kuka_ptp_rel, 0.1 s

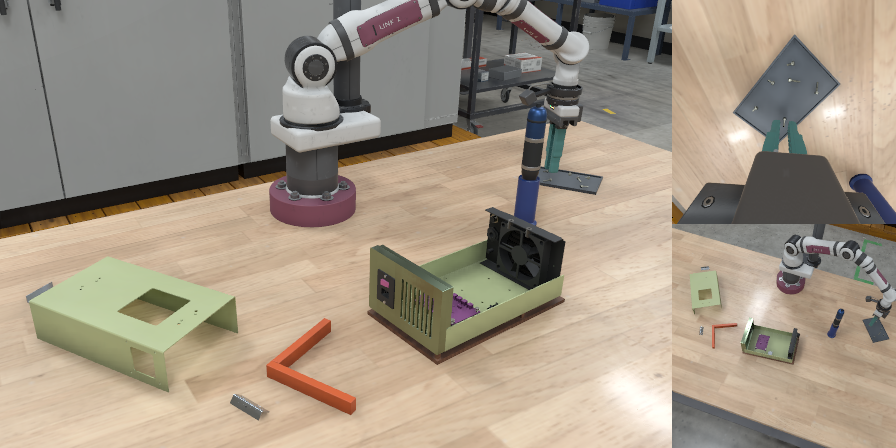R joints -75 61 62 -19 68 -14, 134 505 41, -1 -2 -100, 94 -34 0, 11. Camera 1120 -579 583, -78 44 -44, 49 87 0

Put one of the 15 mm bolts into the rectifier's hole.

PTP_REL {A1 0.03, A2 0.15, A3 -0.10, A4 0.02, A5 -0.06, A6 -0.02}
